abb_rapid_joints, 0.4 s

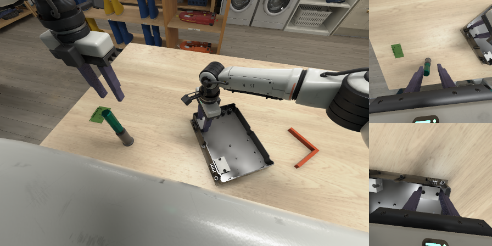R joints 84 3 -107 70 -90 71 -52, 482 19 39, 0 0 -100, 86 52 0, 55. L joints 106 69 -90 121 -78 100 53, 370 299 263, 0 0 -100, 0 -100 0, 46. Torso joints 367. Base. Camera 137 17 562, 53 13 -84, 24 -97 0
T_ROB_R: MoveAbsJ [84.2,2.8,-107.4,70.4,-89.9,71.4,-52.5], vmax, fine, tool0;
T_ROB_R: g_MoveTo 54.9;
T_ROB_L: MoveAbsJ [105.5,68.9,-89.7,120.7,-77.6,99.8,53.1], vmax, fine, tool0;
T_ROB_L: g_MoveTo 46.3;
Set_torso [366.7];
Set_base [0.0,0.0,0.0];

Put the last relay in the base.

T_ROB_R: MoveAbsJ [84.1,2.8,-107.4,70.4,-90.0,71.3,-52.4], vmax, fine, tool0;
T_ROB_R: g_MoveTo 69.9;
Set_base [-0.1,0.0,0.0];
